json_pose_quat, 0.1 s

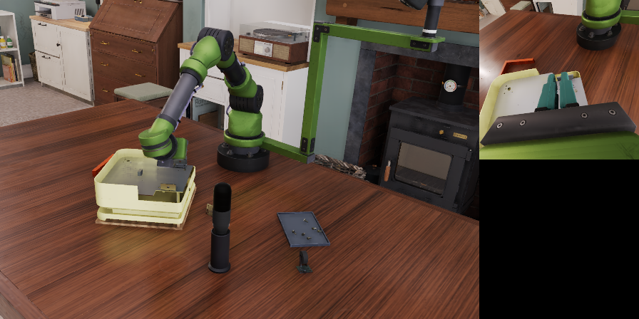R 327 36 898, -70 -53 -47, -60 80 -1, 10. Camera 1057 870 1362, -70 -59 -40, -66 75 5
{"arm": {"position": [0.327, 0.036, 0.898], "rotation": [0.487, 0.271, -0.814, 0.166], "gripper": 0.010}}

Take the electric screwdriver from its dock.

{"arm": {"position": [0.343, 0.062, 0.913], "rotation": [0.424, 0.282, -0.849, 0.145], "gripper": 0.050}}
